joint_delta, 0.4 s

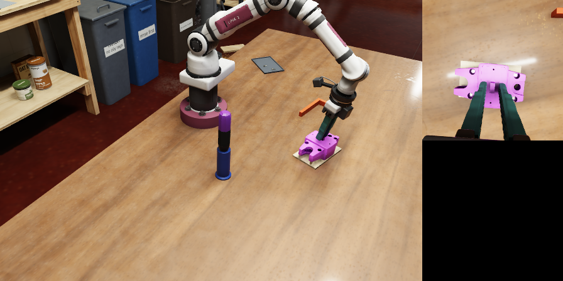R joints -1 48 82 -17 72 -5, 428 16 833, -20 4 -98, 28 96 -1, 21. Camera 630 -968 1528, -42 68 -61, 85 53 0

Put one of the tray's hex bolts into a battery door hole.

R499471490482548486500
